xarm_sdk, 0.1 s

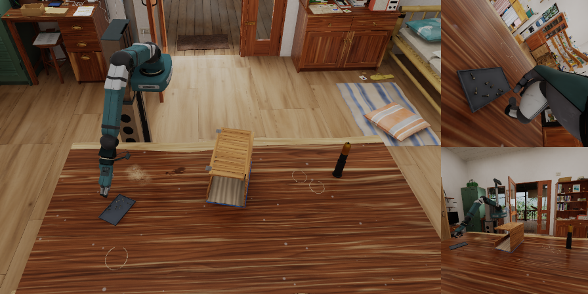R -41 -704 68, -17 -11 -98, 5 -99 11, 6, tips 17 32 106, 18 62 108, 7 43 74. Base. Camera 494 -1657 1282, -2 72 -69, 100 4 1
arm.set_servo_cartesian([-40.9, -704.2, 68.0, 173.9, 10.1, 1.7])
arm.set_gripper_position(51)
arm.move_thumb(17.2, 31.9, 106.3)
arm.move_index(17.8, 61.9, 108.1)
arm.move_middle(6.6, 43.4, 74.0)
base.move(0.0, 0.0, 0.0)

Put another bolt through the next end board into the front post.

arm.set_servo_cartesian([-33.8, -705.0, 67.8, 173.9, 10.1, 2.2])
arm.set_gripper_position(53)
arm.move_thumb(17.2, 32.2, 106.0)
arm.move_index(17.7, 61.9, 108.1)
arm.move_middle(6.6, 43.6, 74.1)
base.move(7.8, 0.0, -0.1)
